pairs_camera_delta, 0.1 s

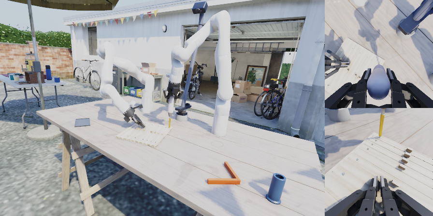R -134 112 1148, 67 69 27, 18 20 -96, 6. L 59 -51 1129, -13 80 58, 98 1 20, 36. Camera 466, 6 -96 -27

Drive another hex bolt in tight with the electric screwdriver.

R: position x=+0 y=+7 z=+2 rotation rx=-0.3 ry=+0.1 rz=+0.4 grip=+2 | L: position x=-2 y=-1 z=+0 rotation rx=+0.1 ry=+0.0 rz=+0.2 grip=-36
